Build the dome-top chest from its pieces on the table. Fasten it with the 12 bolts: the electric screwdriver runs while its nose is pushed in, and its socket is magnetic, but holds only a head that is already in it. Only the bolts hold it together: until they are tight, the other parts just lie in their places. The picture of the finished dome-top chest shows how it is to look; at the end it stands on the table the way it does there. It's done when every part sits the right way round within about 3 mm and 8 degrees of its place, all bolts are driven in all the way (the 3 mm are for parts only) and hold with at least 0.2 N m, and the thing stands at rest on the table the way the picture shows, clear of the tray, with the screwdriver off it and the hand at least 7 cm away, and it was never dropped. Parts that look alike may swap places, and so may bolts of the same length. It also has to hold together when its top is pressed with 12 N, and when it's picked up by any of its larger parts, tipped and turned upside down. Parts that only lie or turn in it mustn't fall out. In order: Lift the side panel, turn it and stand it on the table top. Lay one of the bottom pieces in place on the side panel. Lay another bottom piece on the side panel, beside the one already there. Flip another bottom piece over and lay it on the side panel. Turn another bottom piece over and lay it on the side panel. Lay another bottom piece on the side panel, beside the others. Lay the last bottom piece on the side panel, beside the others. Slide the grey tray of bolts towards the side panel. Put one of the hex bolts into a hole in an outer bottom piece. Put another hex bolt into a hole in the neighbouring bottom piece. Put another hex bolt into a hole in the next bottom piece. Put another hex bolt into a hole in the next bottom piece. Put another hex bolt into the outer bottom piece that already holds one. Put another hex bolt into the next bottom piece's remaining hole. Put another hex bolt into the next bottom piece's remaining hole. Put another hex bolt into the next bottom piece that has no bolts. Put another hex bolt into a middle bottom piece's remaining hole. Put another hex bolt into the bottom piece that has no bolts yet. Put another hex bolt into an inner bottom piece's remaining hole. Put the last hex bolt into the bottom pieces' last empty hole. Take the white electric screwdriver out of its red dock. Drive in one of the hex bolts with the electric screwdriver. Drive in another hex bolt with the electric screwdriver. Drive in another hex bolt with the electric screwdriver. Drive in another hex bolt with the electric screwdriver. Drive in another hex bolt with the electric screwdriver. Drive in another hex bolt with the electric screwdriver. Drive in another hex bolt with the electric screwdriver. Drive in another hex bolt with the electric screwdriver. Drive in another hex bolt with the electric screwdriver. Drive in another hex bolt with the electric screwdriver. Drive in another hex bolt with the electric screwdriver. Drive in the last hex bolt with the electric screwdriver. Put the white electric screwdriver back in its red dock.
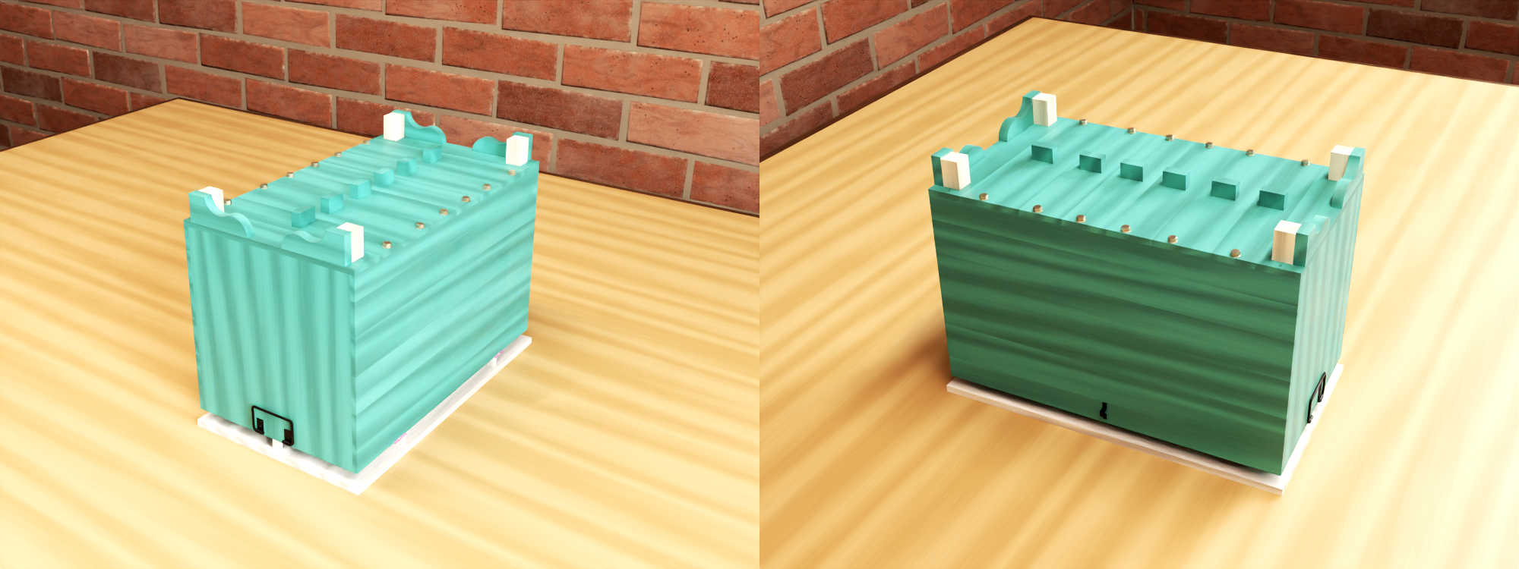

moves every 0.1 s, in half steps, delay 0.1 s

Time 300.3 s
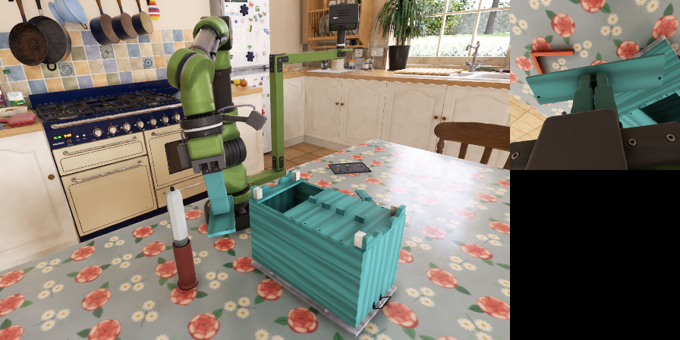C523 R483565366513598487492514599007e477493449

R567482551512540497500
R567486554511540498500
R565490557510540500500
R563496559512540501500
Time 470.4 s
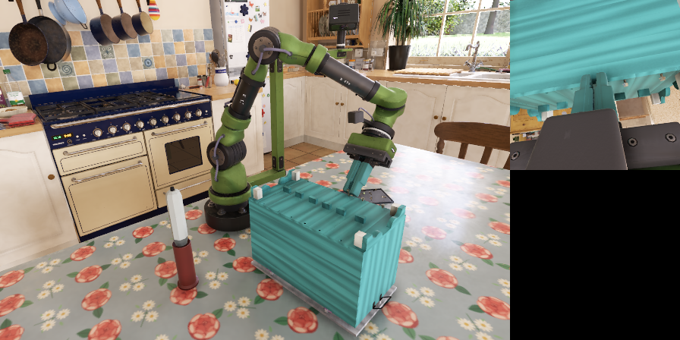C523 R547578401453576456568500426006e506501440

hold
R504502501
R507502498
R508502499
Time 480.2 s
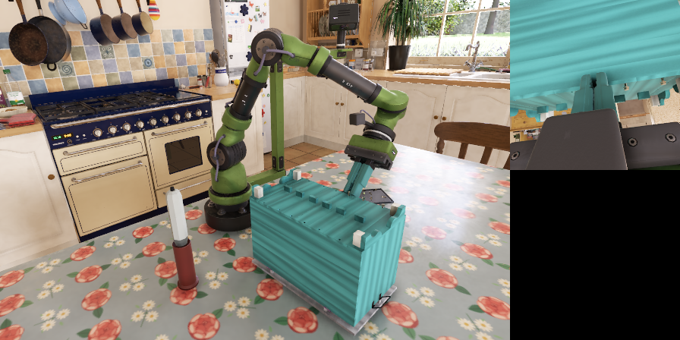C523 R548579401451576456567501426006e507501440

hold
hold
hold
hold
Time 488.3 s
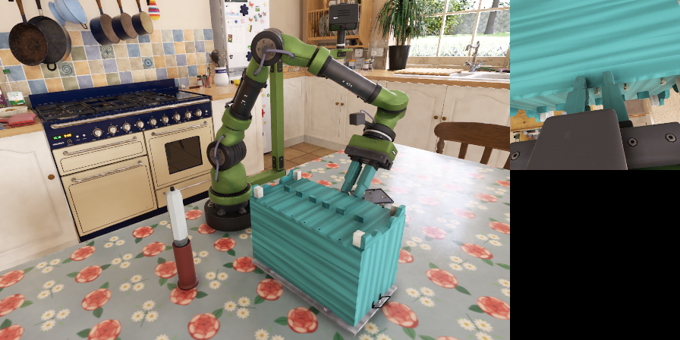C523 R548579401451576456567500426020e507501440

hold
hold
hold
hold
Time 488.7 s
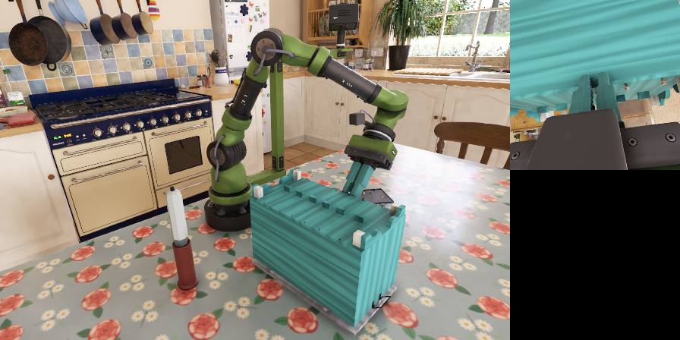C523 R548579401451576456567501426009e507501440

hold
hold
hold
hold
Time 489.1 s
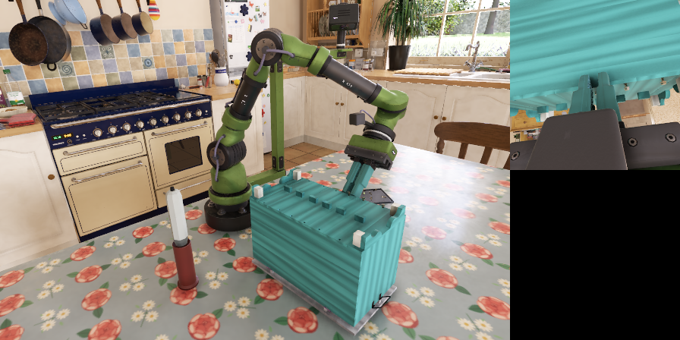C523 R548579401451576456567501426009e507501440

hold
hold
hold
hold
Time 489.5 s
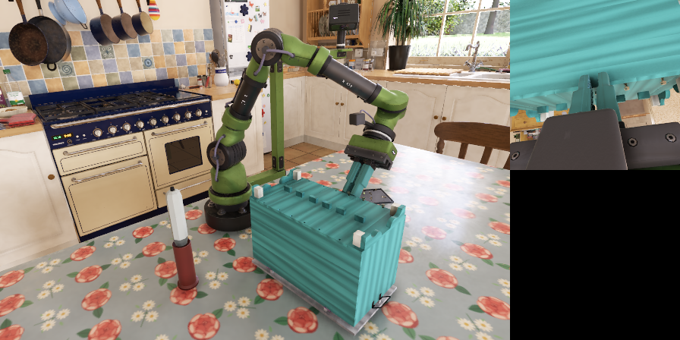C523 R548579401451576456567501426009e507501440

R503490502
R508472506
R520454517498500496500
R534444535497504488500
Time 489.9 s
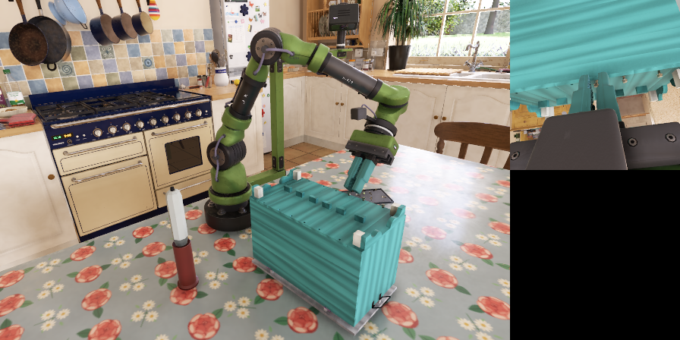C523 R549575402451576456567500426009e507501440

R545456553498508476500
R554486565496512465500
R556514569492514460500
R554530569494514458500
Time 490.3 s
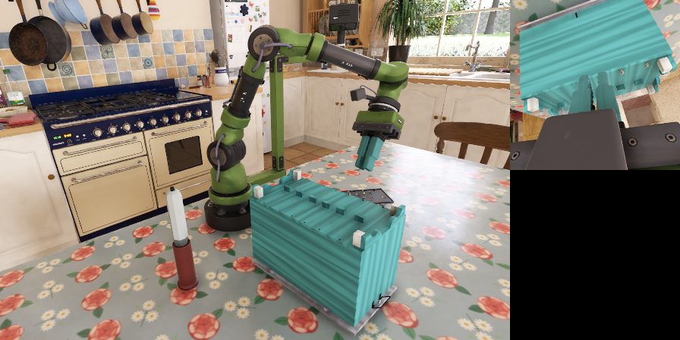C523 R559569414465583457561485422009e505499445

R553536566496514458500
R552538565497514456500
R550538564497514456500
R550538564500514456500
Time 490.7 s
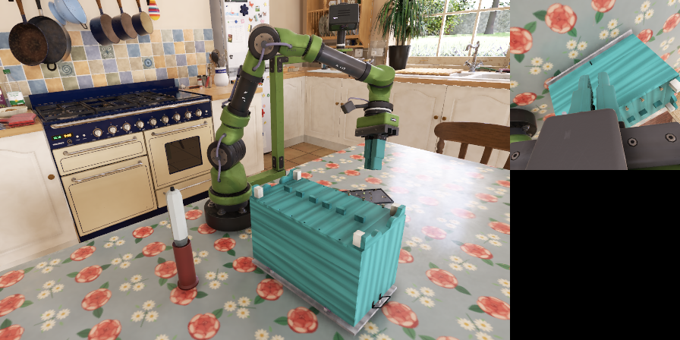C523 R570577429488589457544466417009e504499448

R548538563502512457500
R547538561504512458500
R545538560506512458500
R543536559509512457500
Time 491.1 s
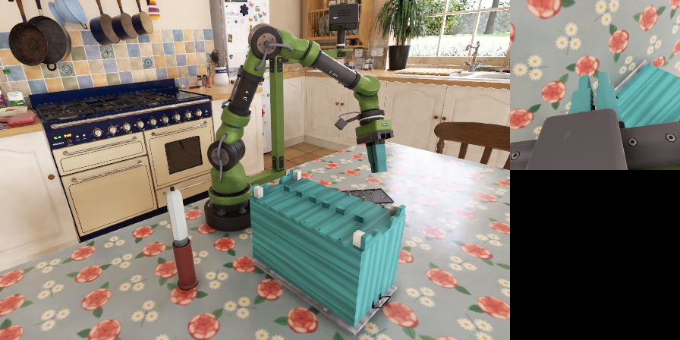C523 R580585442512590458524457413009e505498450

R542534558512512459500
R539534558514510461500
R537532557516510462500
R536528556517508463500
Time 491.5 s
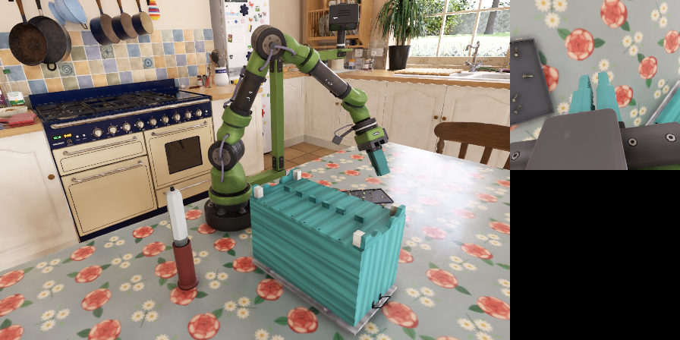C523 R589592455535587465505461408009e507499453

R534526555520506465500
R533528554522506469500
R532528551524506473500
R527530547525504476500
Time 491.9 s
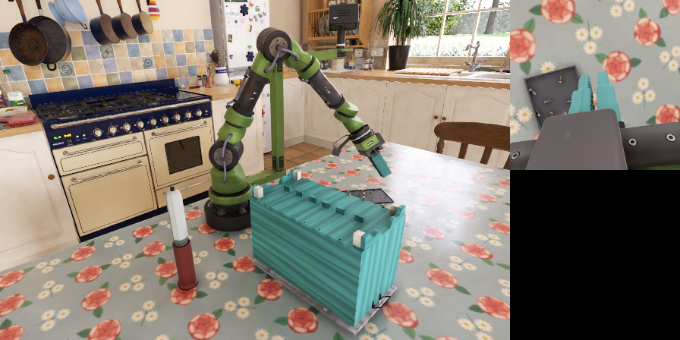C523 R596598467554581475492476403009e511501456

R523534544527502480500e527516500
R520544537526502484500
R514548525521502491500
R505546514515502496500
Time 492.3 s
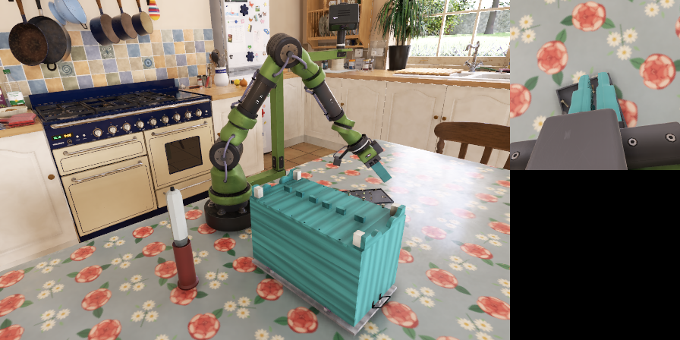C523 R601607475563577489489495401009e517504457

R501532506508500499500
R500514500
hold
R500500500
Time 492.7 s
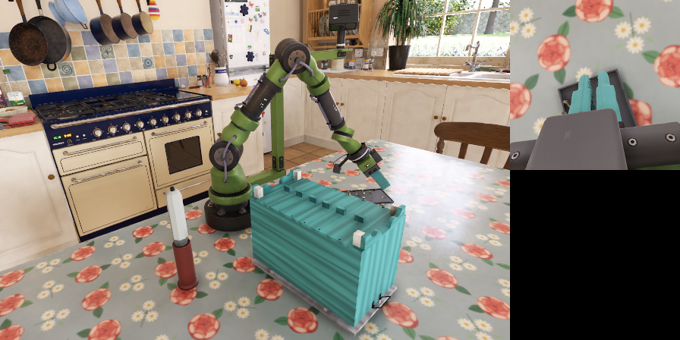C523 R601612477564577493489500401009e522508455

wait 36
R501512498
R502524497500502500500
R501530498
R501530498
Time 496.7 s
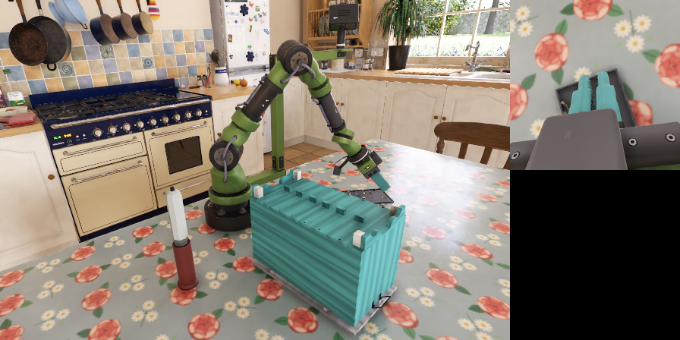C523 R601615476564577492488500401009e524509455

R501524498
R502514501
R500508500
R500506500
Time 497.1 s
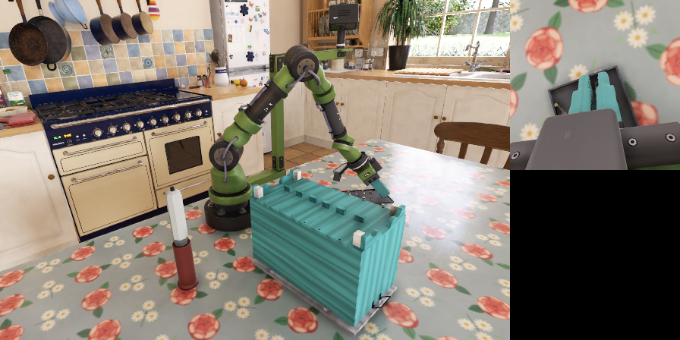C523 R601620476564577492488500401009e528512454

R500506500
hold
hold
R498500499500500500491
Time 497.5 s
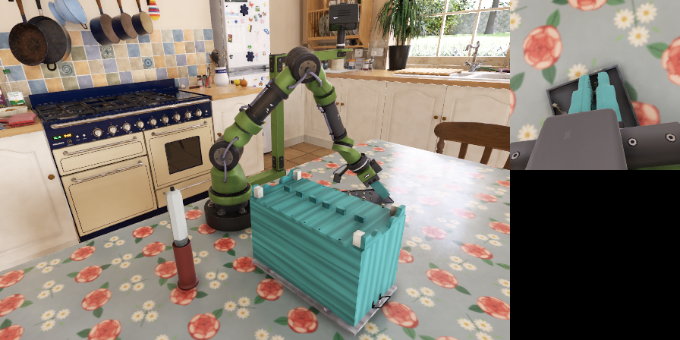C523 R601621476564577492488500401009e528513454

hold
R500500500
hold
hold
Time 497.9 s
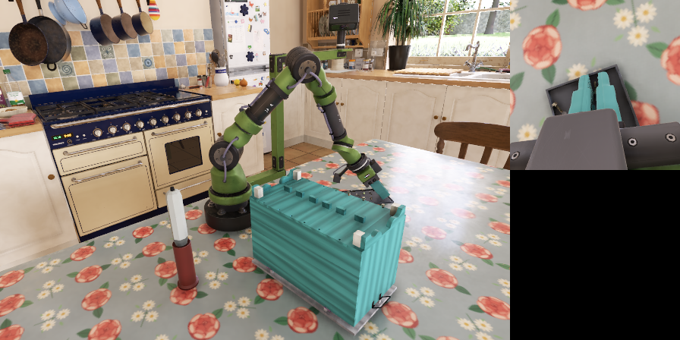C523 R601621476564577492488500401006e528513454

hold
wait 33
R500496500
R500478500
R498456499
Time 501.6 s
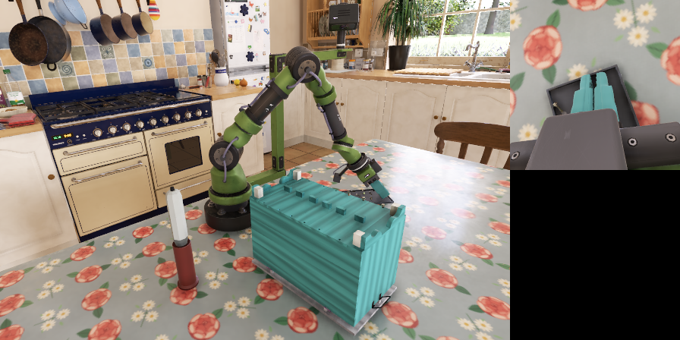C523 R601620476564577492488500401006e528513454

R496434495496500502500
R491426489490500503500
R485430479485500507500
R478442466480498510500
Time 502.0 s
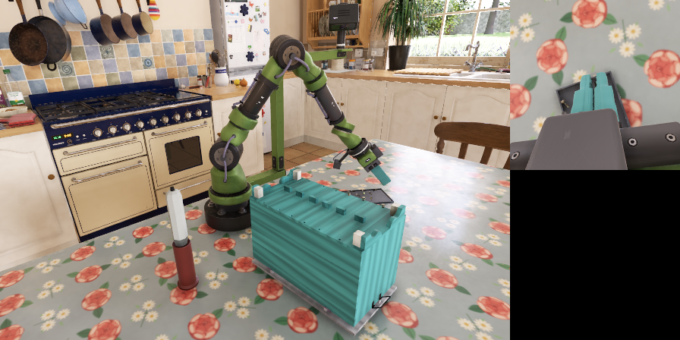C523 R600606474563577489488495401006e519505456

R472452460477496515500
R467462456474496518500
R465468452473496523500
R464470451474494528500
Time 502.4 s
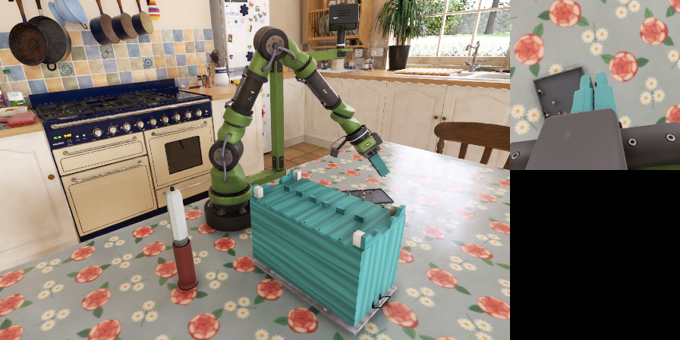C523 R594596466555580477492477403006e509500456

R462470450476492532500
R461470449477492535500
R459468448480490537500
R456468445482490539500
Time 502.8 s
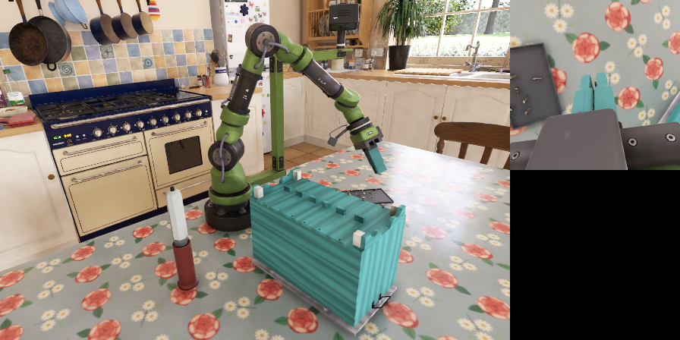C523 R585589453534587463507459409006e503497454

R454468444486488539500
R453466443489488542500
R453464443491486543500
R453462443491486543500
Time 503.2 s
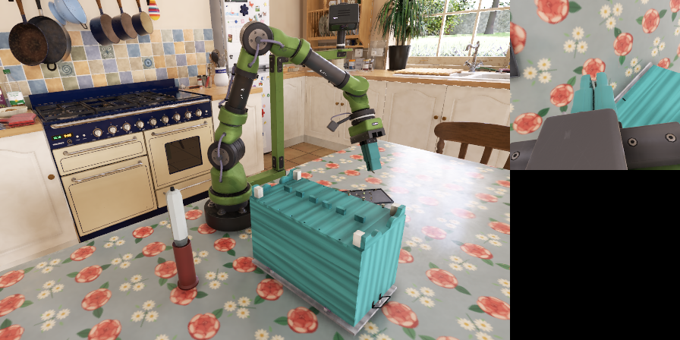C523 R576583443514590458525456414006e500496453

R450462443495486544500
R448462442498486543500
R448462439500484544500
R446464438500484544500
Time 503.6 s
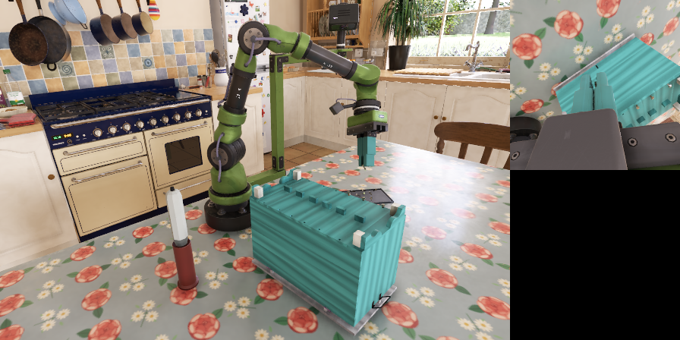C523 R565574430490589456547465419006e498496451

R443470439501484546500
R440480436504486545500
R439500438507488545500
R442518447506490539500
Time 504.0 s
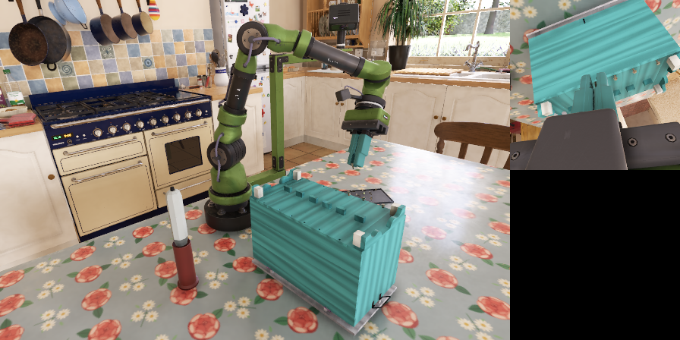C523 R553569416467583455564484424006e498496449

R456530463504494528500
R472530477503498517500
R485518489
hold
